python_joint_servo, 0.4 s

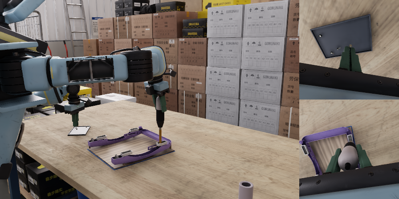R joints 116 39 -95 82 83 -80 53, 618 -253 210, 21 -3 -98, -15 -99 0, 35. L joints 58 35 -36 94 44 -106 142, 508 296 46, 1 6 -100, -93 -36 -3, 2. Torso joints 440. Base. Camera -234 -1089 514, 67 71 -22, 72 -69 -2
right.servo_j([2.017, 0.674, -1.653, 1.435, 1.447, -1.397, 0.928])
right.gripper.move(0.035)
left.servo_j([1.018, 0.605, -0.624, 1.636, 0.774, -1.843, 2.485])
left.gripper.move(0.002)
torso.move(0.440)
base.move(0.000, 0.000, 0.000)

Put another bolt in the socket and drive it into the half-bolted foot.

right.servo_j([2.011, 0.674, -1.656, 1.435, 1.443, -1.391, 0.930])
right.gripper.move(0.000)
left.servo_j([1.015, 0.640, -0.656, 1.696, 0.806, -1.767, 2.240])
left.gripper.move(0.000)
